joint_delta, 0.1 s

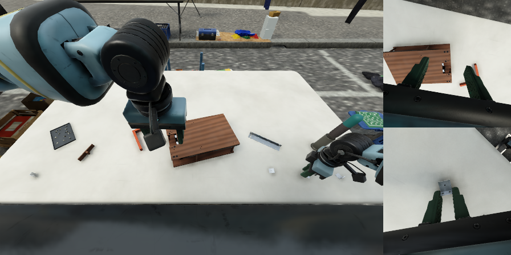R joints 71 81 -80 104 -104 64 -22, 370 -481 34, -1 0 -100, -75 66 0, 20. L joints 122 27 -85 123 101 -93 94, 355 66 312, 5 -1 -100, 4 100 -1, 65. Torso joints 455. Base. Camera 159 0 604, 62 0 -78, 0 -100 0

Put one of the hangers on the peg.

R526489524531526572560490 L498448485528402531517469
